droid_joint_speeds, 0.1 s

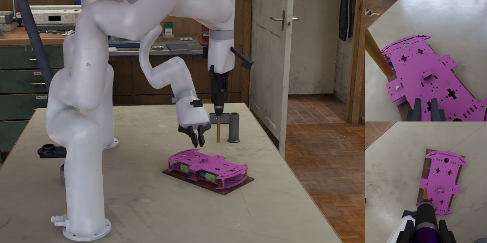R joints 36 12 7 91 -1 78 78, 461 29 295, -2 1 -100, -59 -81 0, 31. L joints 67 -2 -43 152 96 37 -140, 398 78 100, 16 -75 -65, -98 -21 0, 12. Camera 208 -1636 709, 8 95 -30, 100 -8 0

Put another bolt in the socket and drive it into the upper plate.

[0.00, 0.00, 0.00, 0.00, 0.00, 0.00, 0.00, 0.79, -0.28, -0.62, -0.01, 0.19, -1.01, -0.36, 1.49, 0.83]
